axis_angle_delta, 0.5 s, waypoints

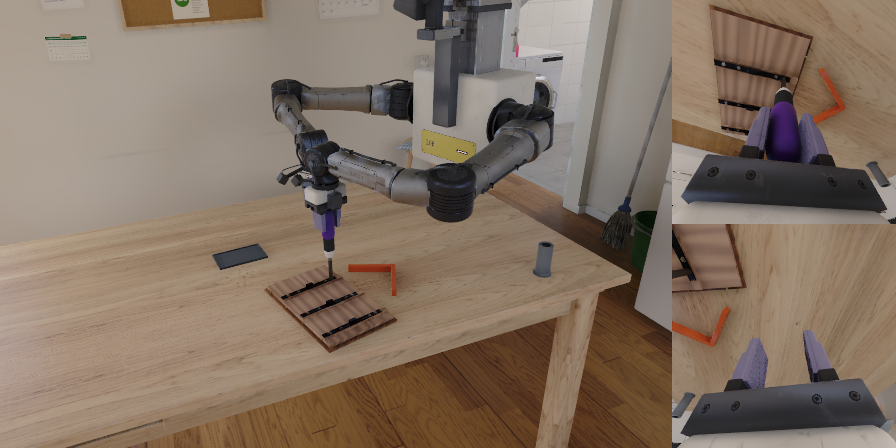R 439 -171 173, 0 0 -100, 8 -100 0, 46. L 517 -5 189, 0 -1 -100, -100 -2 0, 34. Base. Camera 1193 999 763, -52 -74 -43, -81 59 -4

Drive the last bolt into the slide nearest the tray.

right position: 0.0 0.0 0.0
left position: 0.0 0.0 -0.4; rotation: -0.32 -0.95 0.02 0.3; gripper: 0.1
